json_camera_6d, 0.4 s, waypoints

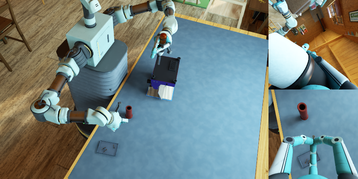R -76 184 1281, 35 24 91, 47 79 -39, 0, tips 0 -8 132, 7 4 132, -7 4 130. L 110 -181 1124, -38 73 -57, 93 31 -22, 26, tips 0 -18 141, 16 -15 156, -20 -11 157. Base. Camera 2034, 1 -61 -79
{"right": {"position": [-0.076, 0.184, 1.281], "rotation": [0.809, -0.566, -0.161, 0.474, 0.789, -0.390], "gripper": 0.000, "thumb": [0.000, -0.008, 0.132], "index": [0.007, 0.004, 0.132], "middle": [-0.007, 0.004, 0.130]}, "left": {"position": [0.110, -0.181, 1.124], "rotation": [-0.013, 0.608, 0.794, 0.925, 0.309, -0.221], "gripper": 0.026, "thumb": [0.000, -0.018, 0.141], "index": [0.016, -0.015, 0.156], "middle": [-0.020, -0.011, 0.157]}, "base": [0.000, 0.000, 0.000]}

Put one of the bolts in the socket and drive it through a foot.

{"right": {"position": [-0.034, 0.088, 1.276], "rotation": [0.697, -0.542, -0.471, 0.482, 0.839, -0.252], "gripper": 0.000, "thumb": [0.000, -0.007, 0.131], "index": [0.005, 0.003, 0.129], "middle": [-0.006, 0.003, 0.130]}, "left": {"position": [0.072, -0.131, 1.060], "rotation": [-0.017, 0.612, 0.791, 0.896, 0.361, -0.260], "gripper": 0.031, "thumb": [0.001, -0.046, 0.117], "index": [0.010, 0.003, 0.153], "middle": [-0.015, 0.007, 0.153]}, "base": [0.000, 0.001, 0.000]}
